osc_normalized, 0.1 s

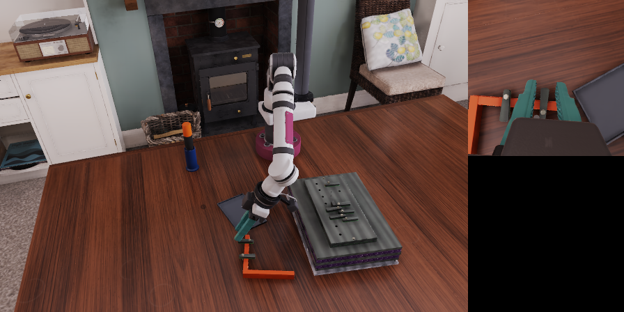R 424 -264 820, -15 -45 -88, -95 32 0, 23. Camera 1127 -416 1604, -79 17 -59, 25 97 -5

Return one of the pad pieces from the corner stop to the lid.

[0.000, 0.000, -0.013, 0.000, 0.000, 0.000, 0.42]
